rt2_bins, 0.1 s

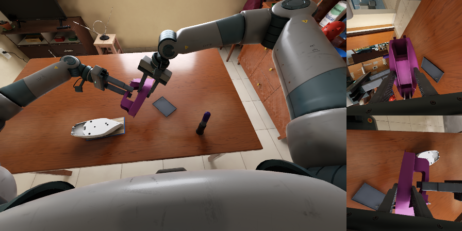R 540 98 241, -1 49 -87, 35 82 46, 38. L 555 172 231, -26 -85 -45, 24 40 -89, 56. Base. Camera 124 -5 710, 50 -5 -86, -9 -100 0

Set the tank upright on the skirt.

0 128 128 128 128 128 128 199 128 128 128 128 128 128 143 128 128 128
